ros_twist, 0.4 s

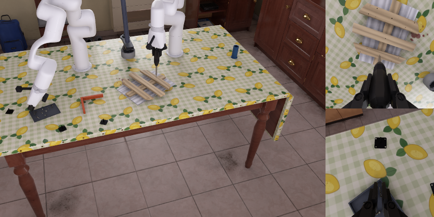R 455 -649 811, -17 -46 -87, -94 34 1, 8. L 360 97 976, 0 0 -100, -73 -68 0, 31. Camera 1942 -414 1961, -72 25 -65, 31 95 3

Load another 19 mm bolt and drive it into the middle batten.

right_twist: {linear: {x: 0.001, y: -0.003, z: -0.012}, angular: {x: -0.01, y: 0.00, z: 0.00}}
right_gripper: {position: 0.009}
left_twist: {linear: {x: 0.000, y: 0.000, z: 0.000}, angular: {x: 0.00, y: 0.00, z: 0.00}}
left_gripper: {position: 0.000}
